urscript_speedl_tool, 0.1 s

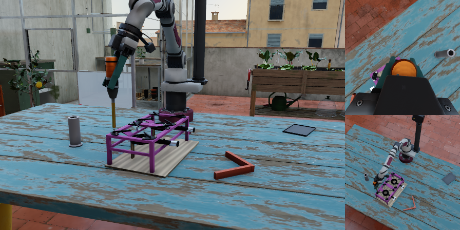R -183 116 839, -38 90 -22, -52 -1 85, 34. Camera 364, 0 24 97, 100 -1 0

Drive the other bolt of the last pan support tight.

speedl(in_tool([-0.001, 0.000, 0.007, 0.00, 0.00, 0.00]), a=5)
rq_move(255)
